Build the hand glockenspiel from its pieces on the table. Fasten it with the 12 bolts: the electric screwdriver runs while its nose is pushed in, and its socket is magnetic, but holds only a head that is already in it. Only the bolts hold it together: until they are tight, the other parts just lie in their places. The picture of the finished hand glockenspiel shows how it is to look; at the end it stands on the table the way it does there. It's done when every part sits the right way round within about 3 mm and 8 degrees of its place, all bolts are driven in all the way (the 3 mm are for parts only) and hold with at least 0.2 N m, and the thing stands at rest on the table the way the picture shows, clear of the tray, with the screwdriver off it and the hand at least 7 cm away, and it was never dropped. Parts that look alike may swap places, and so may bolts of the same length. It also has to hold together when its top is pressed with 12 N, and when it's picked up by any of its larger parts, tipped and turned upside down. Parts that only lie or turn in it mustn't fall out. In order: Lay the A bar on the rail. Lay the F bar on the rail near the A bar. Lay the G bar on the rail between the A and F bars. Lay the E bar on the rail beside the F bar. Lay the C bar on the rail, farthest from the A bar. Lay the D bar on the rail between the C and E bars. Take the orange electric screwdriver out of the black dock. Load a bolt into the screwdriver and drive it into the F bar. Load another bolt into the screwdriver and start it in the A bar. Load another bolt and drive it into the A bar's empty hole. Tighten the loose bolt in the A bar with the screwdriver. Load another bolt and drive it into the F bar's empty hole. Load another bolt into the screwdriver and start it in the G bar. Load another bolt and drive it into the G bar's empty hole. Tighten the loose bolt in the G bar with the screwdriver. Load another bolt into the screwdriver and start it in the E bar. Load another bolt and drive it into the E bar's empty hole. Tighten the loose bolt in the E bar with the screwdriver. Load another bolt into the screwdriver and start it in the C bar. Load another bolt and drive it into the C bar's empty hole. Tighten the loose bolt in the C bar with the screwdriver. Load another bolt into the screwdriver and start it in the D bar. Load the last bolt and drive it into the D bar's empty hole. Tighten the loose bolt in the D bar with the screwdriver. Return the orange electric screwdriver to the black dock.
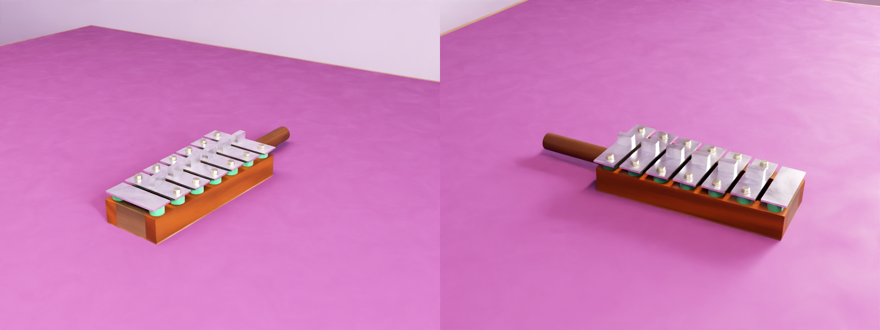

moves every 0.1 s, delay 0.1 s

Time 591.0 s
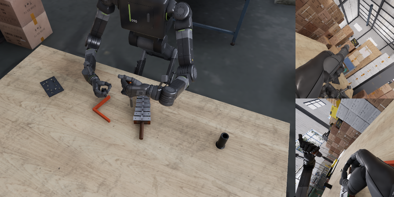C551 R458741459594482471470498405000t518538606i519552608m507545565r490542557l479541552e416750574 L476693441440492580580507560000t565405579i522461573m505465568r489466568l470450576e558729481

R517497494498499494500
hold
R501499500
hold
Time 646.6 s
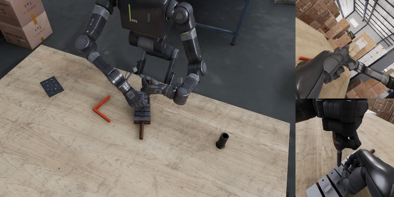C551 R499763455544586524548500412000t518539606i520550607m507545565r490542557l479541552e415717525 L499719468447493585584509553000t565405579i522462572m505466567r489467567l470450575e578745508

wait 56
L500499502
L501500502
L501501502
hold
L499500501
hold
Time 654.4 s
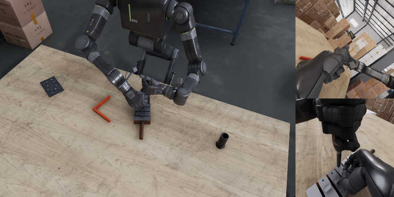C551 R499763455544586524548500412000t518539606i520550607m507545565r490542557l479541552e415717525 L499721468448493585584509553000t565405579i522462572m505466567r489467567l470450575e578745508

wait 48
L499498502
hold
L498498501
hold
L498498500
hold
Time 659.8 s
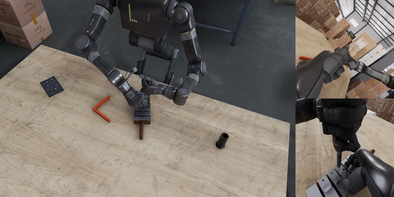C551 R499763455544586524548500412000t518539606i520550607m507545565r490542557l479541552e415717525 L498721468447493585584509553000t565405579i522462572m505466567r489467567l470450575e577745508

L499499501
L500500501
hold
L500500501
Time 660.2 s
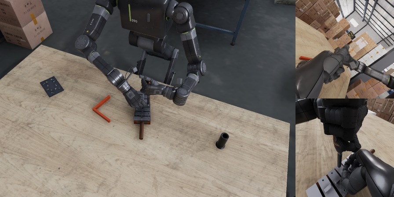C551 R499763455544586524548500412000t518539606i520550607m507545565r490542557l479541552e415717525 L498721468448493585584509553000t565405579i522462572m505466567r489467567l470450575e577745508

L499501501
L500501501
hold
hold
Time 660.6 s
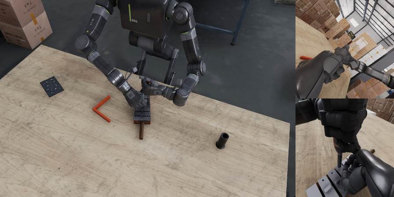C551 R499763455544586524548500412000t518539606i520550607m507545565r490542557l479541552e415717525 L498722468448492585584509553000t565405579i522462572m505466567r489467567l470450575e577745508

L500499502i500500497
L500499503
L499499503
L498499502
L498499501
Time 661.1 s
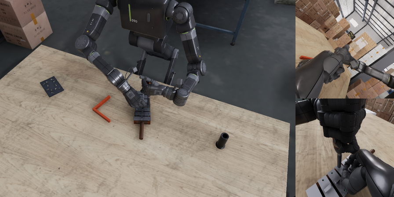C551 R499763455544586524548500412000t518539606i520550607m507545565r490542557l479541552e415717525 L498722468448493585584509553000t565405579i521462572m505466567r489467567l470450575e577745508

hold
L500499500
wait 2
L501499501
L501499502
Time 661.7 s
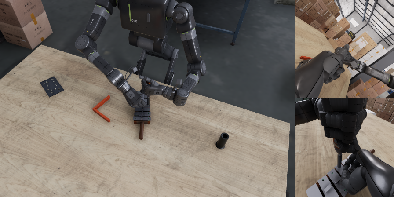C551 R499763455544586524548500412000t518539606i520550607m507545565r490542557l479541552e415717525 L498722468448493585584509553000t565405579i521462572m505466567r489467567l470450575e577745508

hold
hold
L499499501
hold
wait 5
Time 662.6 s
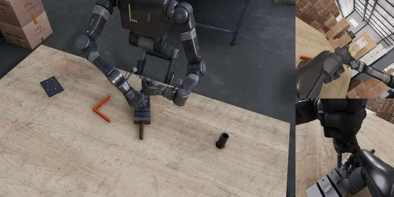C551 R499763455544586524548500412000t518539606i520550607m507545565r490542557l479541552e415717525 L498722468448493585584509553000t565405579i521462572m505466567r489467567l470450575e577745508

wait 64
L499501502
L499502502
L499504502
L499506501
L499506501
L498505501
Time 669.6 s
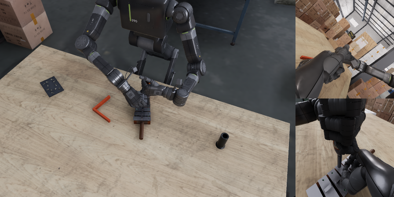C551 R499763456544587524548500412000t518539606i520550607m507545565r490542557l479541552e415717525 L498723468447494585584510553000t565405579i521462572m505466567r489467567l470450575e577745508

L499504500
hold
L500504500
L500505500
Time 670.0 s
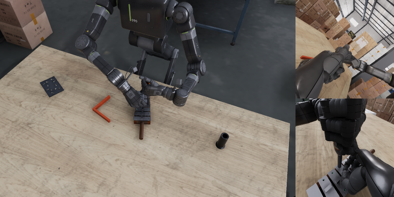C551 R499763456544587524548500412000t518539606i520550607m507545565r490542557l479541552e415717525 L498723469447494585584509553000t566405579i521462572m505466567r489467567l470450575e577745508

hold
hold
hold
L499505499
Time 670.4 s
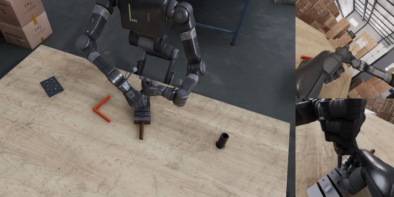C551 R499763456544587524548500412000t518539606i520550607m507545565r490542557l479541552e415717525 L498724469447494585584510553000t566405579i521462572m505466567r489467567l470450575e577745508

hold
L499505500
hold
L499506500
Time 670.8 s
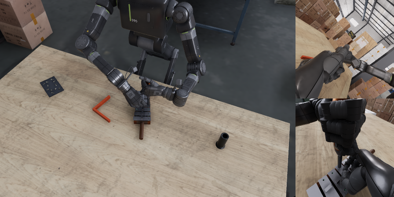C551 R499763456544587524548500412000t518539606i520550607m507545565r490542557l479541552e415717525 L498724469447494585584510553000t566405579i522462572m505466567r489467567l470450575e577745508

hold
hold
hold
L500505500
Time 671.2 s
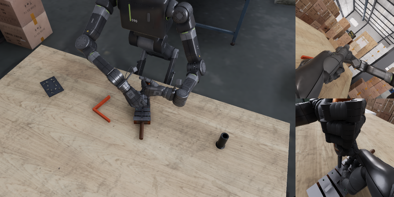C551 R499763456544587524548500412000t518539606i520550607m507545565r490542557l479541552e415717525 L498724469447495585584510553000t566405579i522462572m505466567r489467567l470450575e577745508

hold
L500506500
hold
hold
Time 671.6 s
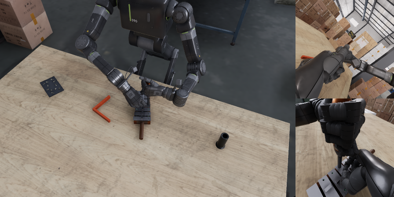C551 R499763456544587524548500412000t518539606i520550607m507545565r490542557l479541552e415717525 L498724469447495585584510553000t566405579i522462572m505466567r489467567l470450575e577746509

hold
hold
hold
hold
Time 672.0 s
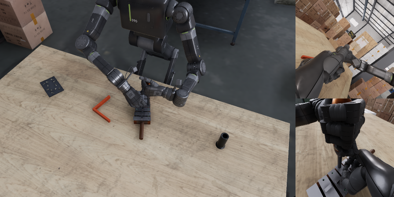C551 R499763456544587524548500412000t518539606i520550607m507545565r490542557l479541552e415717525 L498724469447495585584510553000t566405579i522462573m505466568r489467567l470449575e577746509

hold
hold
hold
hold
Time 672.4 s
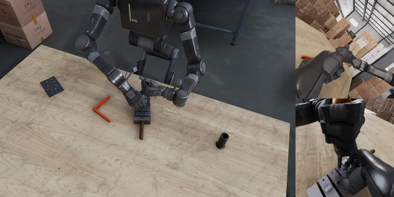C551 R499763456544587524548500412000t518539606i520550607m507545565r490542557l479541552e415717525 L498724469447495585584510553000t566405579i522462572m505466568r489467567l470450575e577746509

hold
hold
hold
hold
